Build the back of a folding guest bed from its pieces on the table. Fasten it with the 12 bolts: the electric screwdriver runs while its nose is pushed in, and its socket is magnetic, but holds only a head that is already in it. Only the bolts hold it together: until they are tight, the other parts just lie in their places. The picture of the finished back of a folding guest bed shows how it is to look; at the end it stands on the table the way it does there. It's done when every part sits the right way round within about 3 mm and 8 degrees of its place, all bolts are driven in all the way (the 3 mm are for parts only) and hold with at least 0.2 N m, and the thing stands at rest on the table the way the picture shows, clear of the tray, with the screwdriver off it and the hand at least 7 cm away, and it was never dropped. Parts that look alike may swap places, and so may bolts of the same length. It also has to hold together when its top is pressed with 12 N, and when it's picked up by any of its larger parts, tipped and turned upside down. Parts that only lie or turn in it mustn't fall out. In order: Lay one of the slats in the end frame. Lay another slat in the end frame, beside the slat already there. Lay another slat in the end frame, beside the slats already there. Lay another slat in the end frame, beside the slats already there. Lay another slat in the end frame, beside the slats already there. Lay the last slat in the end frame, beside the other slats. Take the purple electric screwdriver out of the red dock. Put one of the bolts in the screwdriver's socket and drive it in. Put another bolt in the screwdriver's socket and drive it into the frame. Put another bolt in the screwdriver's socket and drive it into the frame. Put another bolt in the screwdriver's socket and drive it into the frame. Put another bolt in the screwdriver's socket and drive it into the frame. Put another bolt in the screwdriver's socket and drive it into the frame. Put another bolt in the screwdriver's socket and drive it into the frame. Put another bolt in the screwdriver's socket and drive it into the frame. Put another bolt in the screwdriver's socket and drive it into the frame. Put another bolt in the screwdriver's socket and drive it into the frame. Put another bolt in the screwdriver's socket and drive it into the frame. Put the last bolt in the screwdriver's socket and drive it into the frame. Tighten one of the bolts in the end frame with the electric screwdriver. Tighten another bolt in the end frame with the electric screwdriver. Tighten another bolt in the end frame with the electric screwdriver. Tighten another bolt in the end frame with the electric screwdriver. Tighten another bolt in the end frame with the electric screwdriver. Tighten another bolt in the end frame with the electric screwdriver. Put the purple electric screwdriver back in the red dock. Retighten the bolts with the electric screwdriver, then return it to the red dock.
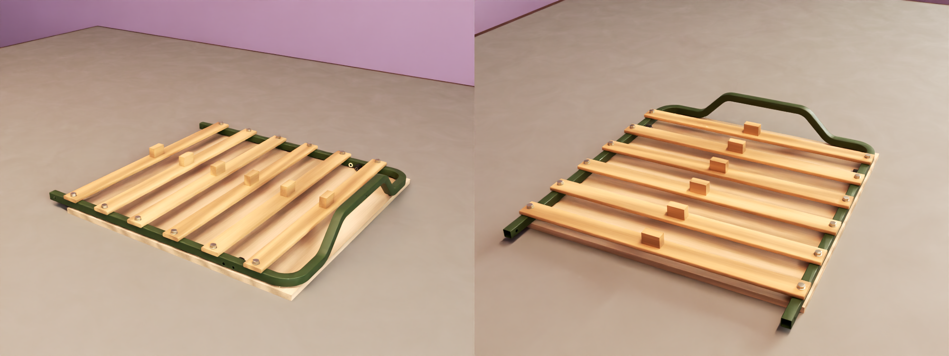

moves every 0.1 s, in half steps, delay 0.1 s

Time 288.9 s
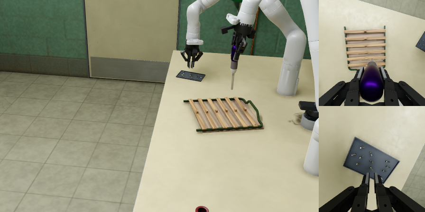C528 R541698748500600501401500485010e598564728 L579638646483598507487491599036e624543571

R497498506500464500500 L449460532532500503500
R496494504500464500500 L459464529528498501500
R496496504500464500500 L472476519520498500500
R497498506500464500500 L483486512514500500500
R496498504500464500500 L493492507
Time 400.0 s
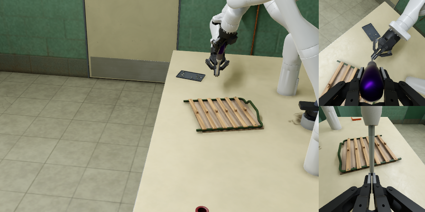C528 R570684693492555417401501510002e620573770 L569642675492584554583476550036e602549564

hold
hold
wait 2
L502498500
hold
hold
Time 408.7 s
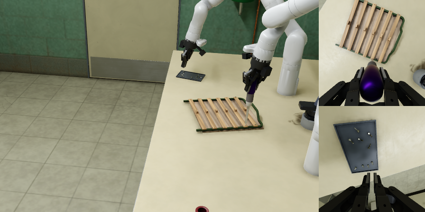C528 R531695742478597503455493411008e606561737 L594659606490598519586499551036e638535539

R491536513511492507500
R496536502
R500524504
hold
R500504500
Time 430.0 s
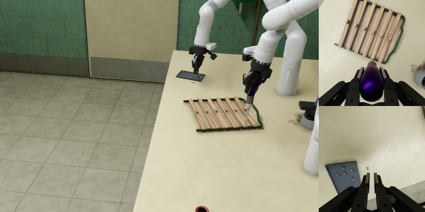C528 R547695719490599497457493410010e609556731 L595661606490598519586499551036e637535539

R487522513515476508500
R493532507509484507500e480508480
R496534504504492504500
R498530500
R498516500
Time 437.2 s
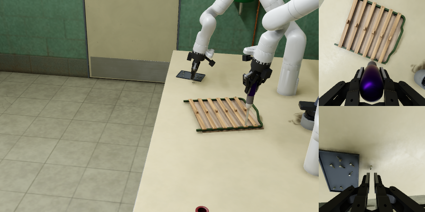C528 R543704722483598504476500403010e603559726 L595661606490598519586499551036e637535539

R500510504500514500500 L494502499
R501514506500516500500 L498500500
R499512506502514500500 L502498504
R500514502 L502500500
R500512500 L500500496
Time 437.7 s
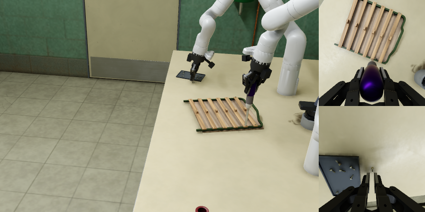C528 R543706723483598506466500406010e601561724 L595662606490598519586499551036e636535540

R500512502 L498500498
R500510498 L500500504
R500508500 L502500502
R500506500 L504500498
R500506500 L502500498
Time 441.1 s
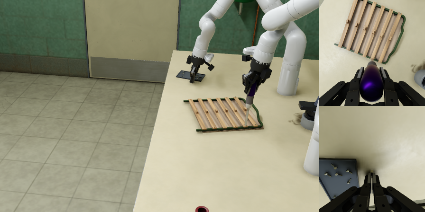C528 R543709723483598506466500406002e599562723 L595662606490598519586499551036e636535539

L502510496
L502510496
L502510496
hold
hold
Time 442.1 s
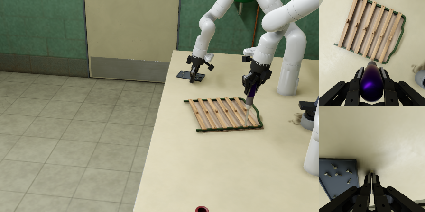C528 R543709723483598506466500406002e599562723 L595663606490598519586499551036e636535540

hold
hold
L502508498
hold
L502506498
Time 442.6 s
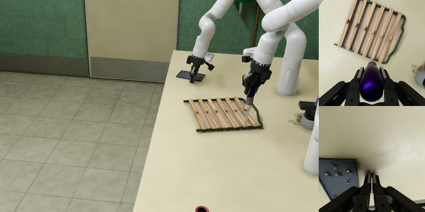C528 R543709723483598506466500406002e599562723 L595663606490598519586499551036e636535540

L502504500
L502500500
L500498500
L500498498
hold
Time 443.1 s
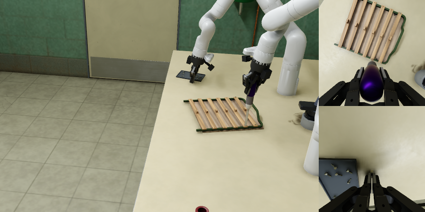C528 R543709723483598506466500406002e599562723 L594662606490598519586499551036e636535540

hold
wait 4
L500498500
hold
hold
hold
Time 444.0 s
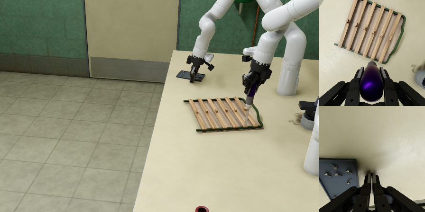C528 R543709723483598506466500406002e599562723 L594662606490598519586499551036e636535540

hold
hold
hold
hold
hold
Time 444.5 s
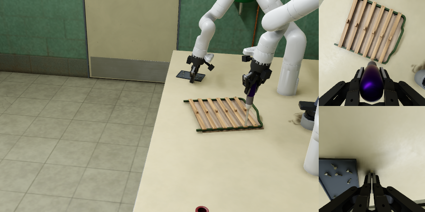C528 R543709723483598506466500406002e599562723 L594662606490598519586499551036e636535540

hold
hold
R500496502 L498500498502500498500
R502482502500502500500 L491500495503500494500
R502464500498502500500 L481502490507500487500
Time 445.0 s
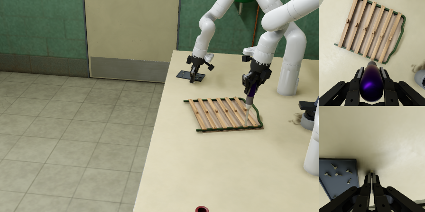C528 R543709723483598506466500406002e599562723 L594662606490598519586499551036e636535539

R502456496496504498500 L470502485510500481500e449510473
R506458495496508496500 L464504480514500478500
R511464489489514493500 L459506474515500474500
R518472482483522488500 L455510473517498470500
R522482480478526486500 L455512471519498470500
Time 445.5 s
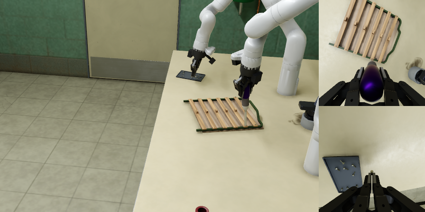C528 R544699721486599503459497409002e606557726 L587663601507595530584478550036e622538532

R524490477478528486500 L461514472519500472500
R524494477478528486500 L472510481514500478500
R523492475476528486500 L485504492507500487500
R523492475476528486500 L494496497
R523492475478528486500 L496488496
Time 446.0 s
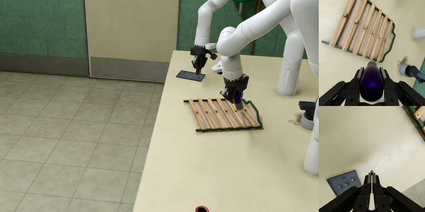C528 R551695715497599487437488424002e608558733 L578666596527587542576454546036e602548520

R525492475478528486500 L489480495
R524490477476528486500 L487472495
R524490477476530486500e507506525 L492462503502500500500
R524488477478530486500 L498452514
R524488477478528486500 L498454538502498504500
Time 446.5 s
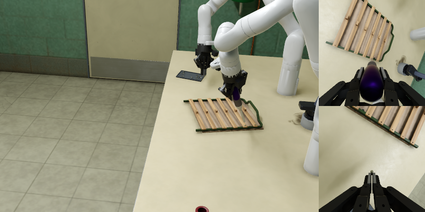C528 R557692708503594467417484446002e610559740 L575660595527587542576454546036e604547520

R524490479478528486500 L495462565503498508500
R524492477476528486500 L493468583503498512500
R524490477476528486500 L490470590505498513500
R522490480479528488500 L490472594505498513500
R522490478478528486500 L490472596505496513500
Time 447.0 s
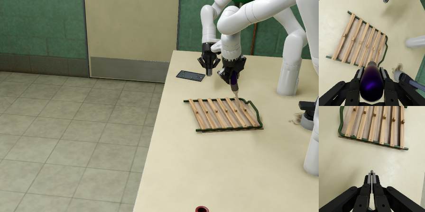C528 R563689702503586448404487474002e614560748 L574650612520587545579459546036e608544527

R522490478478528486500 L491470600505496513500
R522488480478528486500 L491468600505496513500
R520490480481526488500 L491466600505498513500
R518490482483522490500 L491466600507498513500
R515494486485518494500 L492466597507498513500
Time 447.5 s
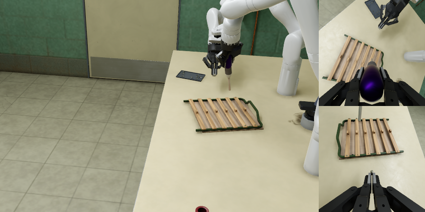C528 R568686696497574433400497501002e618562755 L572643639508587549582466546036e607544540

R509496491489512495500 L492468595506496515500
L492470593505496513500
L492474593505498513500
R500500500500500500500 L492486579505498512500
L495500561505498508500
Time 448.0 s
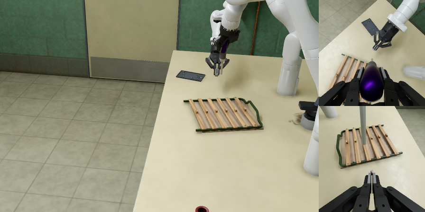C528 R570685694494569428400501510002e621563759 L570635664497585553585474546036e606546555

L494514537503498506500
L498518520
L501512508
hold
hold
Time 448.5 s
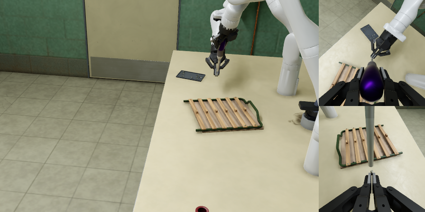C528 R570685694494569428401501510002e621563759 L569638674493584554585477547036e604548563

L500498500
hold
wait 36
L500500500
L500510504
L499518508
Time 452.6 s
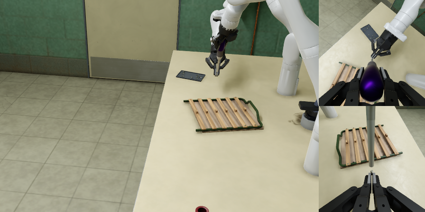C528 R570685694494569428401501510002e621563759 L569638674493584554585477547036e604548563

L501518506
R500498502 L500508502
hold
L500502502
hold
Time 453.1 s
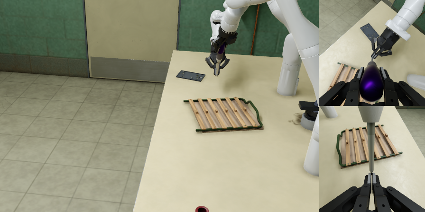C528 R570684694494569428401501510002e621563759 L569642675493584554585477547036e603549564

L498502502
R502500498 L500500502
L500500502
L500500502
L496500500
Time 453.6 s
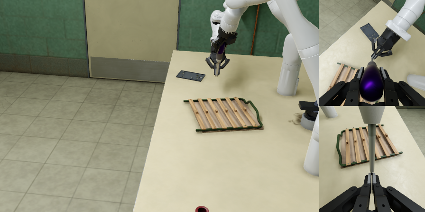C528 R571685694494569428401501510002e621563759 L569642676493584554585477547036e603549565

L498500498
L498502496
L500502496
L502502496
L504500498
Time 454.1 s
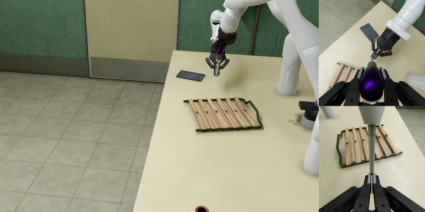C528 R570685694494569428401501510002e621563759 L569642676494584555585476547036e602549564

L504500502
L502498504
L500498504
L498498504
hold
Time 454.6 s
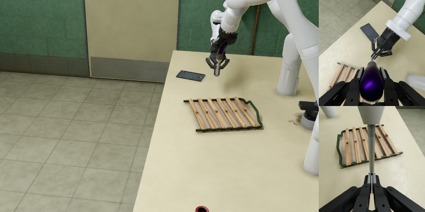C528 R571685694494569428401502510002e621563759 L569642676493584554585477547036e603549565

L498500500
hold
hold
L500500500
hold
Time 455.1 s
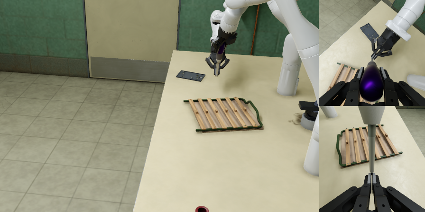C528 R570684694494569428401501510002e621563759 L569642676493584554585477547036e603549565

hold
hold
hold
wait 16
L500500500500494498500
L498500500499482494500
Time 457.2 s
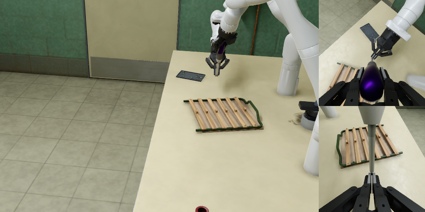C528 R571685694494569428401501510002e621563759 L569642676493584554585477547036e603549565

L498502500499472490500
L500500500499470490500
L500500500499468490500
L500500500499468488500
L498500500499468488500
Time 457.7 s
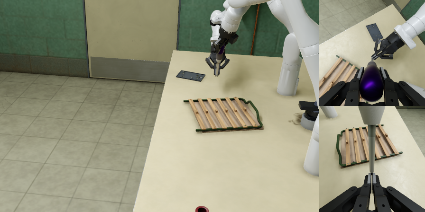C528 R570685694494569428401501510002e621563759 L569642676490585552572470563036e607548568

L498496498499468488500
L500496500497468488500
L500498500497468490500
L500498500499468490500
L498498498499468488500
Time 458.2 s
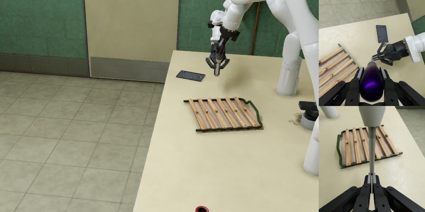C528 R571684694494569428401501510002e621563759 L569642676485587547546464581036e612547573

L498498500497470488500
L500498500497470490500
L500498498499468490500
L498498498497468488500
L498498500497468488500
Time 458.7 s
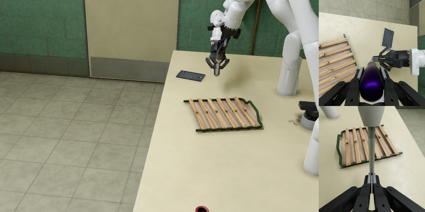C528 R570684694494569428401501510002e621563759 L569643675482590540513461591036e616548577

L500498500497468490500
L498498498499472492500
hold
L498498498500496500500
L498498500
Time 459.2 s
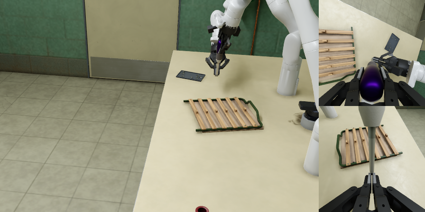C528 R570684694494569428401501510002e621563759 L569643675482592535488463592036e617549581

hold
R500500500
hold
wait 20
R500502500500500500514
R500502500500500500509
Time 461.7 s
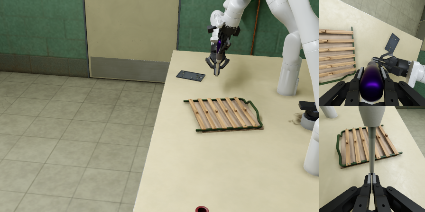C528 R570684694494569428401501510002e621563759 L568643675482592535487463592036e617549581

hold
hold
L502498500
hold
hold
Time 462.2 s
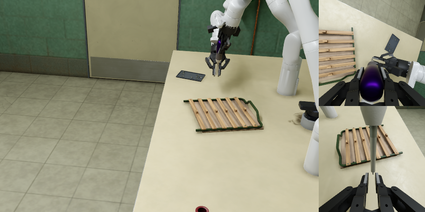C528 R570685694494569428401501510015e621563759 L568643675481592534487463592036e617549581

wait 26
R501494506 L500490496
R502484516500502500493 L499478492
R501476526502506496500 L501470488498500498500
R501476528501510492500 L509476487494500499500
R497484526500516486500 L519498490486500502500
